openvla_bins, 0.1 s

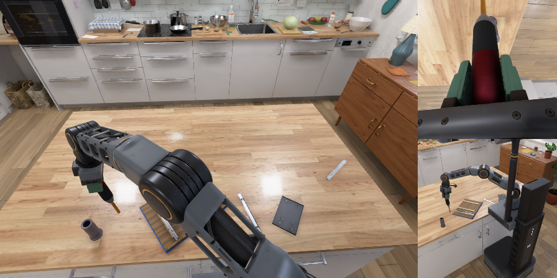R -359 141 649, -18 79 59, 32 62 -72, 35. Base. Camera 829, 0 -73 -68

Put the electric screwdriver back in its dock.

113 128 119 129 137 138 0 128 128 128
